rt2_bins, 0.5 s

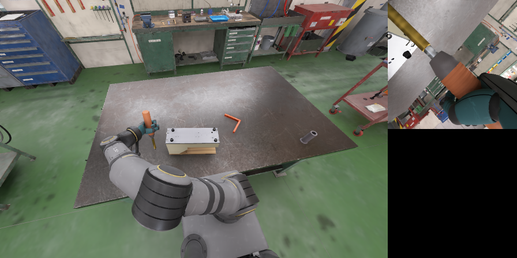R 408 221 1073, 19 -96 -19, 94 23 -24, 0, tips 29 55 86, 16 30 59, 4 29 58. Base. Camera 11 146 1543, 58 -12 -80, -20 -98 0

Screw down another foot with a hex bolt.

0 154 81 127 128 128 128 255 128 128 127 128 128 128 128 128 128 128 128 128
